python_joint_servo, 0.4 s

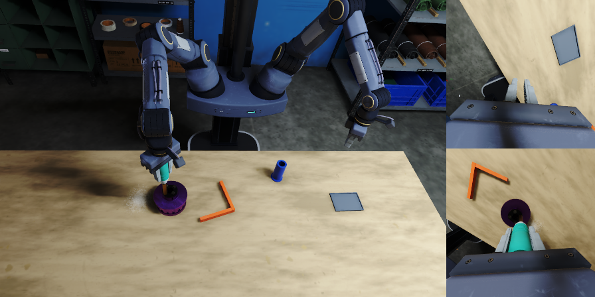R joints 10 47 16 53 -32 83 -40, 614 -292 210, 0 -1 -100, 71 -70 1, 35. L joints -7 25 -38 97 -3 53 34, 428 399 152, 0 0 -100, 87 -49 0, 14. Torso joints 480. Base. Camera 1146 -197 987, -63 10 -77, 5 100 8
right.servo_j([0.177, 0.819, 0.284, 0.924, -0.564, 1.447, -0.695])
right.gripper.move(0.035)
left.servo_j([-0.121, 0.441, -0.671, 1.698, -0.047, 0.924, 0.601])
left.gripper.move(0.014)
torso.move(0.480)
base.move(0.000, 0.000, 0.000)

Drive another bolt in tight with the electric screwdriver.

right.servo_j([0.171, 0.805, 0.286, 0.902, -0.557, 1.480, -0.706])
right.gripper.move(0.000)
left.servo_j([-0.122, 0.438, -0.672, 1.700, -0.048, 0.924, 0.601])
